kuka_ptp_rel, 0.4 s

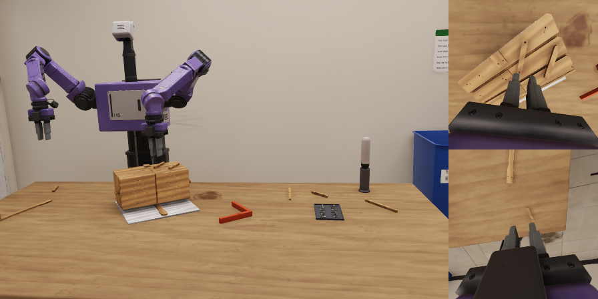R joints 157 36 20 112 -25 -74 53, 459 -260 1023, 1 0 -100, 0 -100 0, 24. L joints 137 35 29 96 -31 -74 39, 530 262 966, 0 0 -100, 22 98 0, 18. Torso joints 735. Base. Camera 2088 773 1324, -97 -15 -21, -14 99 -4

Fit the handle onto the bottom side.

R: PTP_REL {A1 1.42, A2 0.44, A3 -0.45, A4 1.35, A5 -0.28, A6 0.12, A7 0.42}
L: PTP_REL {A1 1.29, A2 0.57, A3 -0.40, A4 1.59, A5 -0.51, A6 0.31, A7 0.55}
SET_base({forward 19.8, left 0.0, turn_left 0.00})
